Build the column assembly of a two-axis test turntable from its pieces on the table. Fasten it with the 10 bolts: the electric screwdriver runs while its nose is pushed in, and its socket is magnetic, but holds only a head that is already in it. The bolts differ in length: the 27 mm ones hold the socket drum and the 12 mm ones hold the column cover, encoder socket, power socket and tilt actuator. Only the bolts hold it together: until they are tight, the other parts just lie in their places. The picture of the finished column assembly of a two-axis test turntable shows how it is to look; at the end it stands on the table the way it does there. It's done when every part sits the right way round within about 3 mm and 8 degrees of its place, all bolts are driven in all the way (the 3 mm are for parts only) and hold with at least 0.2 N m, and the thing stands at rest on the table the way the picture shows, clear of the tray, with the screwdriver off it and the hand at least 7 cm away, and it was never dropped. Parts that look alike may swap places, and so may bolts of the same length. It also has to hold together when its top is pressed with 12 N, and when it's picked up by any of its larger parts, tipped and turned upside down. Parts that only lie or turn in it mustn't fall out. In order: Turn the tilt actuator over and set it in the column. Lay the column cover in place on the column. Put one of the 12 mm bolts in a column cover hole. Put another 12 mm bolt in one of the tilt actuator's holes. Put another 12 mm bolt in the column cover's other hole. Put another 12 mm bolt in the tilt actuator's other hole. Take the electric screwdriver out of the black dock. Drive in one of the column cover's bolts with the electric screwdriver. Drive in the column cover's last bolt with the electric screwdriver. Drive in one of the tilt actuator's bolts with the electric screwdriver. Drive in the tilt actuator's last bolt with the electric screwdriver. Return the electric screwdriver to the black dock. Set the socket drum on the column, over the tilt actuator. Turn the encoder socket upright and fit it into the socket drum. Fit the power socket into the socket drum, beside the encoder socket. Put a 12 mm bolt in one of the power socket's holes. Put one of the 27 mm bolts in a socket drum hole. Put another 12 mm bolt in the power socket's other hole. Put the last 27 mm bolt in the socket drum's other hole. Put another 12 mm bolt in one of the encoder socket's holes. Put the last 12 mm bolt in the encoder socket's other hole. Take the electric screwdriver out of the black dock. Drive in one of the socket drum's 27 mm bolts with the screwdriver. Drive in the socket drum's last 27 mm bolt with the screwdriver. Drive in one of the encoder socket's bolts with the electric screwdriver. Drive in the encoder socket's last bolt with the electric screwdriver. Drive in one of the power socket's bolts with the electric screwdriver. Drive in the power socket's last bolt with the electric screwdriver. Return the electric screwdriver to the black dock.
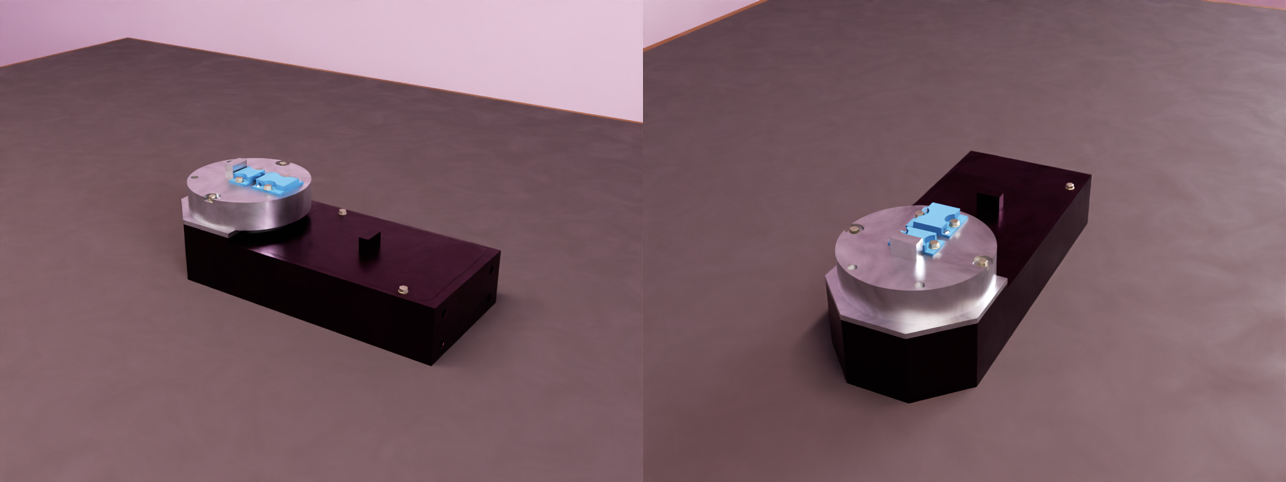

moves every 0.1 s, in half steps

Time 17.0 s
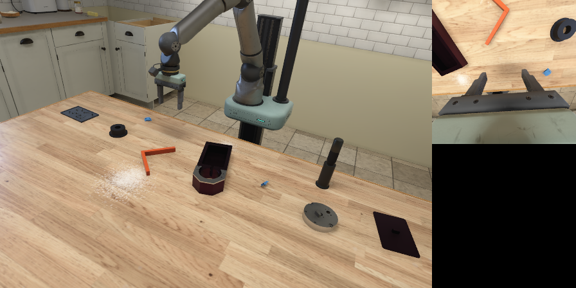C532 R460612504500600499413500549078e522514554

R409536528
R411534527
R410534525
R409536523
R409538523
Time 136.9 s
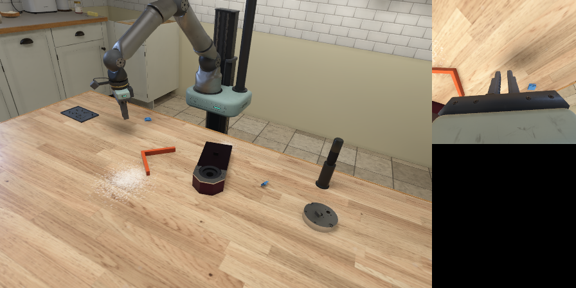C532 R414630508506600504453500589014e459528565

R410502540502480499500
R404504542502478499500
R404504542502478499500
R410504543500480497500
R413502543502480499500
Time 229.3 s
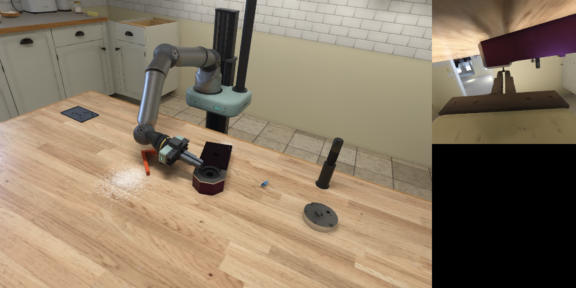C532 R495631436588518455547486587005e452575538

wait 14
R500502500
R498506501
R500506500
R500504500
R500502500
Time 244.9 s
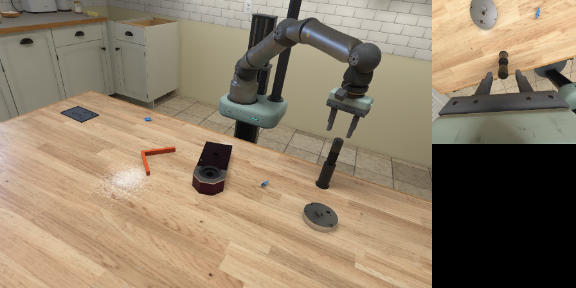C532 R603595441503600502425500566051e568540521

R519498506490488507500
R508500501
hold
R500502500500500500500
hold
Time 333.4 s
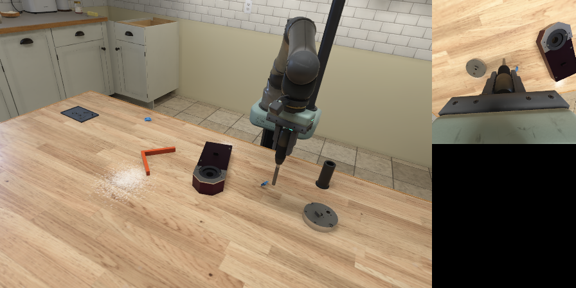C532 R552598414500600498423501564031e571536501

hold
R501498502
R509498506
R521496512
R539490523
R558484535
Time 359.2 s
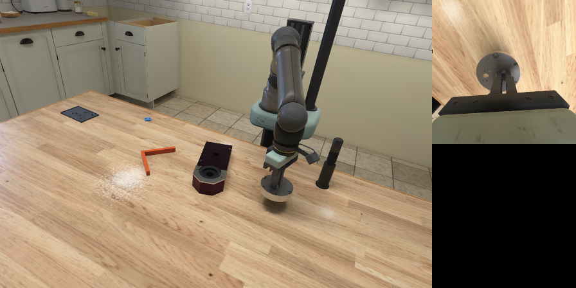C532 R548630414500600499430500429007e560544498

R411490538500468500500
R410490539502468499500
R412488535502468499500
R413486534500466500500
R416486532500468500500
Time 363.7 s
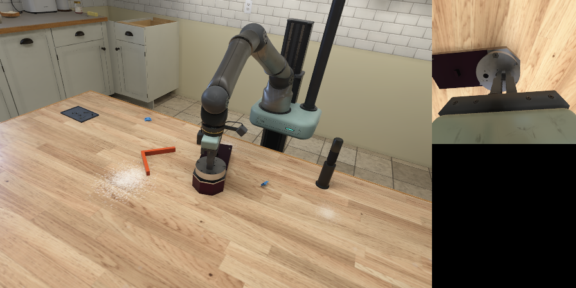C532 R501630431501600500479501402007e534545511

R500504500
R500502500
R500502500
R500504500
R500506500
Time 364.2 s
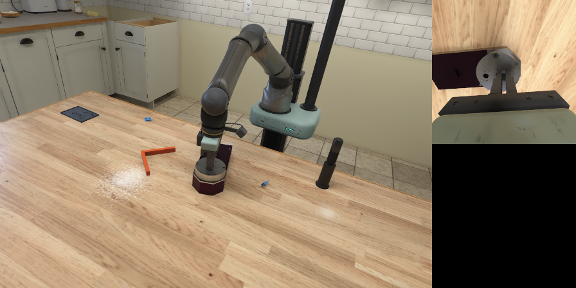C532 R501631431501600501479501402007e534546510

R500498500500500500500
hold
hold
hold
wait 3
R499500498500500500514
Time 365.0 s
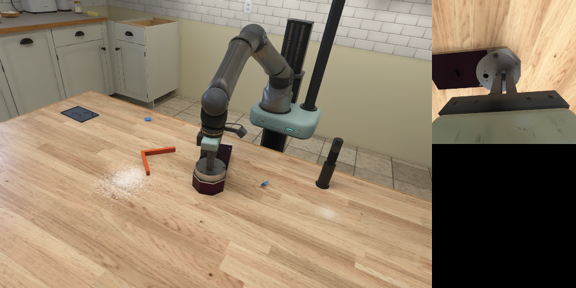C532 R501631431501600501479501402007e534546510

R499500498499500498509
hold
hold
hold
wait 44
R502496499
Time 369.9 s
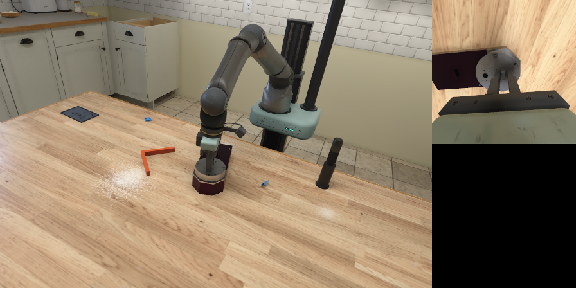C532 R501631431502600500479501402016e534546510

R503492500
R502484499
R500476500
R501470502
R504466502
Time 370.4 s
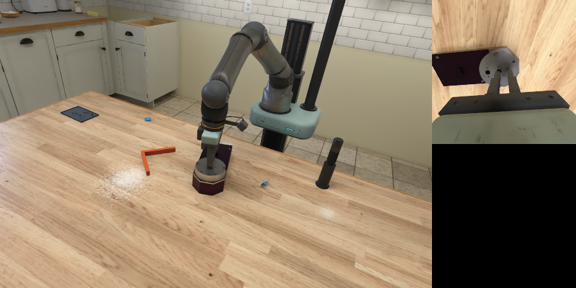C532 R501625431502600500479500402016e534544511

R518474501
R535486504500500503528
R556500506500502503500
R575512507
R589520509500502500500
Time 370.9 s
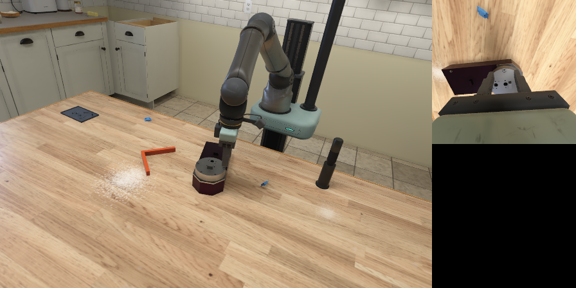C532 R516624433501600500478500402044e540537514

R594522510500504500500
R594520510500504500500
R594520510
R590524511500502500500
R583526508500504500500
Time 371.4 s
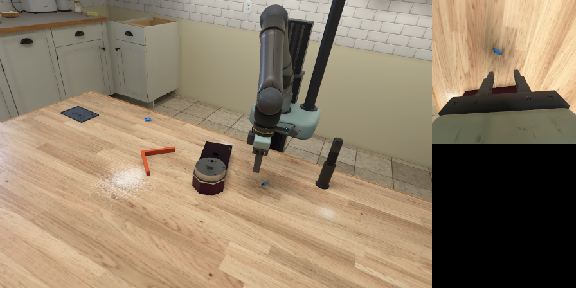C532 R542631436500600499475499403044e551530514

R569528506
R555526504500502500500
R534524502
R514518499
R503510498
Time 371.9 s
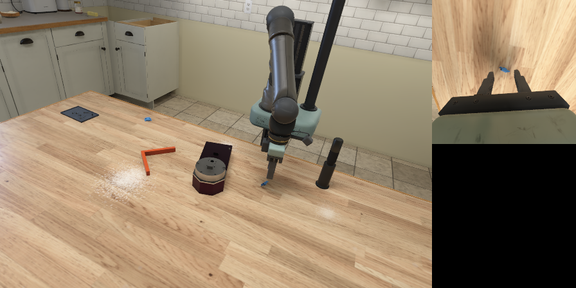C532 R552637436500600500474500404044e556530512

hold
hold
hold
R500500500
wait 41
R500500500499502498500
R500502500499504496500
R498504501498508491500
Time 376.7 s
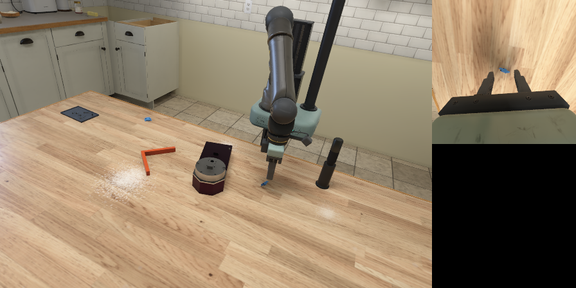C532 R552638436503600499471500404044e555530512

R498510501495518484500
R496514505491528477500
R495518504487534472500
R494520502484540467500
R494520502481542467500
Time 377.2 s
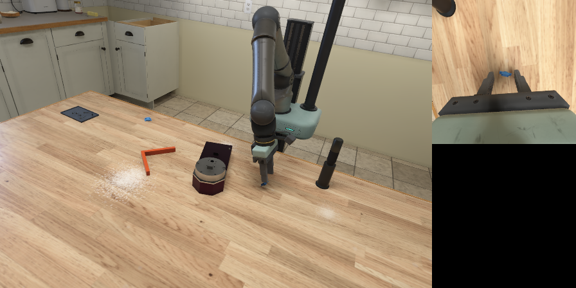C532 R551642438522596486447500415044e545531516

R494516502480538470500
R494514499482532476500
R494516499484524482500
R497514500490514490500
R498514501495506496500
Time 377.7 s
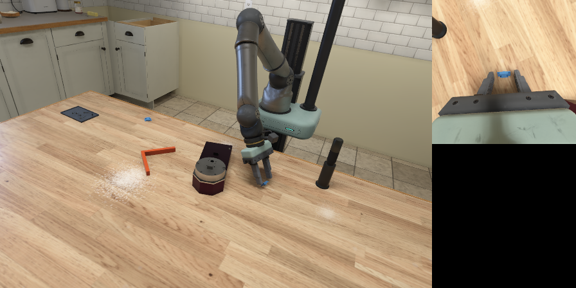C532 R550648438534587464426501433044e531535524

R500512500
R498510501
R500506500
R500504500
hold
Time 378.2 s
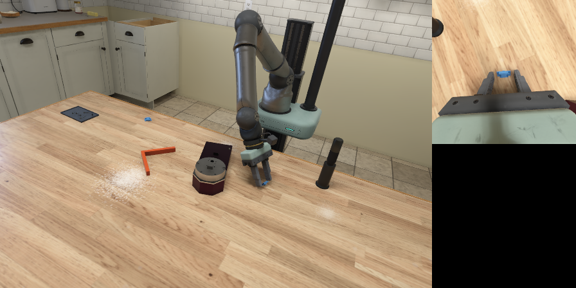C532 R550650439534587463426501433044e530536524

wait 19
R500502500
R500504500
R500506500
R500506500
R500504500
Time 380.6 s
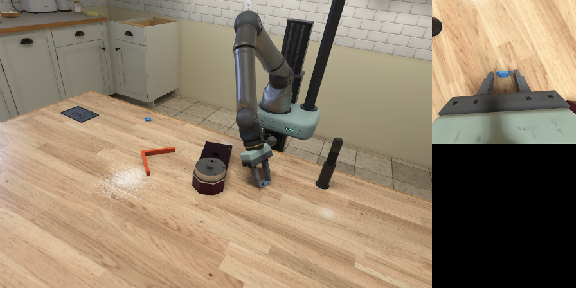C532 R550651439534586463426501433044e530537523

R500506500
hold
R500500500
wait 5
R500500500500500500478
hold
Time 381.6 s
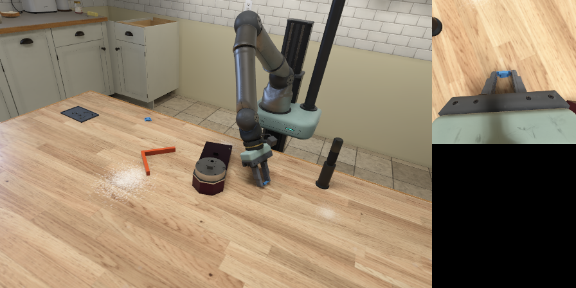C532 R550650439534587463426501433031e530537523

hold
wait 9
R500496500503500500500
R500494500508500507500
R500492500515500514500
R502492499524500522500
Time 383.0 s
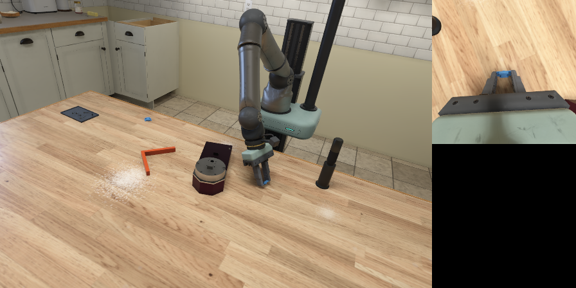C532 R550649438530590468425501433031e536534520

R500492497531500529500
R501494494535500534500
R500496497537500537500
R502498499537500537500
R500500497536500536500
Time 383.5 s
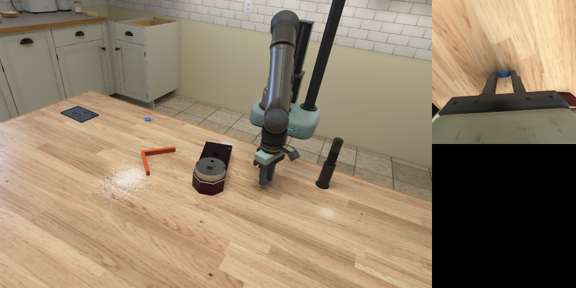C532 R550647437500600500425500433031e562533506

R500502497536500536500
R503506498535500534500
R504510499530500530500
R500510500521500522500
R498506501511500512500
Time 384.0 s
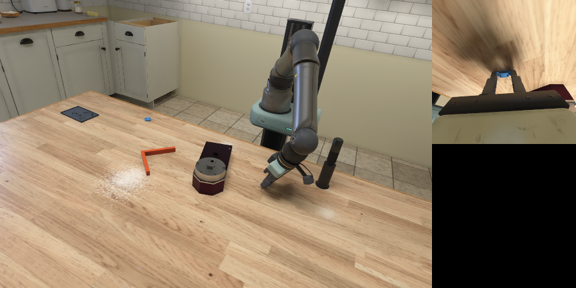C532 R552647436474593527426499433031e576545494

hold
R500502500501500502500
hold
hold
hold
hold
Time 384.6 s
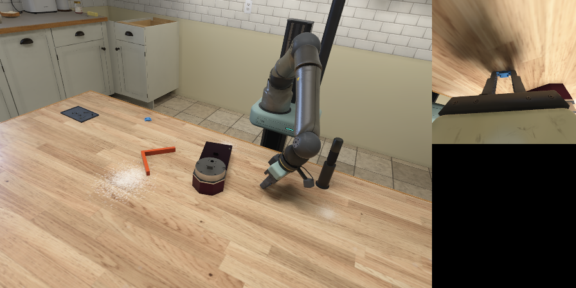C532 R551648436471591530426498433031e577546493

R501504502
R501506502
R500508500
R500506500
R500508500
R500500500
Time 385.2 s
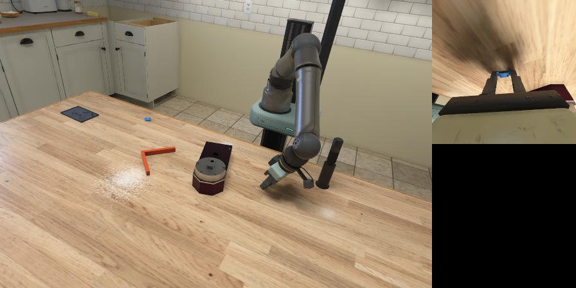C532 R552649437471591530426498433031e577547492

hold
hold
hold
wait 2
R500500500500500500515
R500500500500500500513
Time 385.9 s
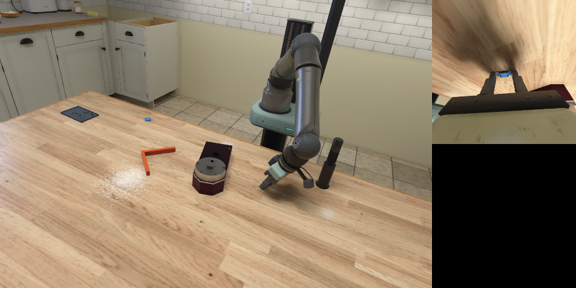C532 R552649437471591530426498433045e577547492

hold
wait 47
R500498500499500498500
R499494498496500495500
R499488498490500490500
R500486500480500480500
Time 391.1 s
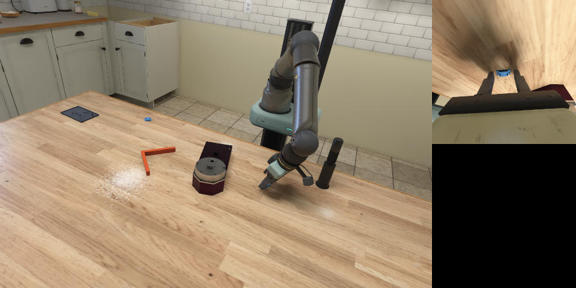C532 R551647436475593526426499433044e575544494

R500488500473500473483
R499494498469502471500
R502502499471502474500
R500506500479500481500
R499508498488500487500
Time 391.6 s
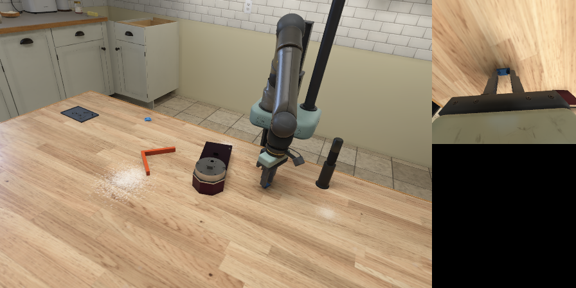C532 R551647437497600502425499434027e563534505

hold
R498500501499500498500
hold
R500500500
hold
hold
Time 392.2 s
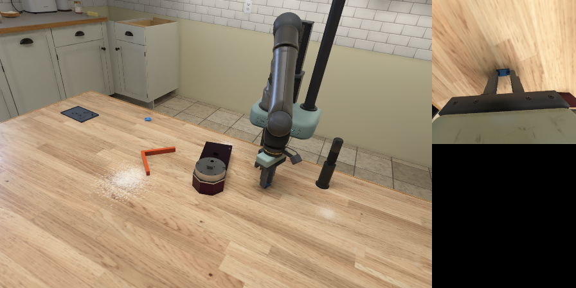C532 R551648437500600499425500434027e562534505

R500502500
R500506500
R500508500
R501508502
R503508500
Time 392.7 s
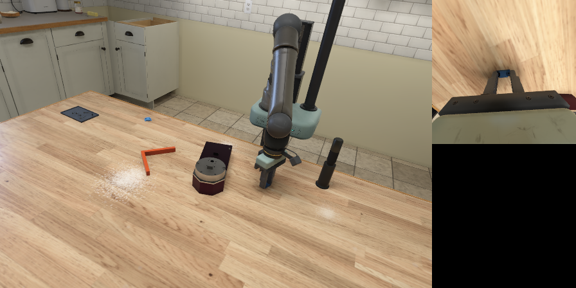C532 R551649437500600499425500434027e561534505

R503506500
R500500500
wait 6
R502500499500500500483
hold
hold
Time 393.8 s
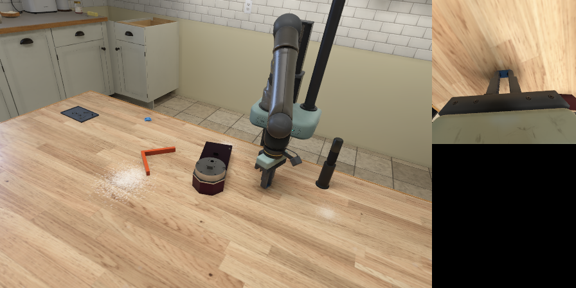C532 R551649437500600499425500434019e562534505

hold
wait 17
R500498500
R500496500
R500490500
R500482500
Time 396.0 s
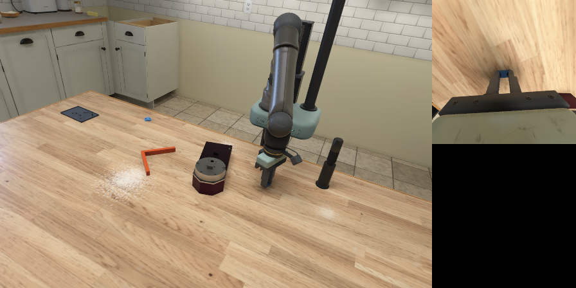C532 R551648437500600499425500434019e562534505

R500474500
R498470501
R491466502500506500500
R481462501500512500500
R464462502500520500500
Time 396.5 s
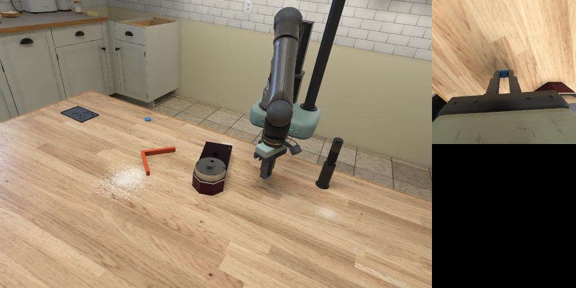C532 R548638437500600499421499439019e562530509

R442466503500530500500
R422468502500540500500
R411472501500546500500
R407476499500548500500
R406476500500548500500
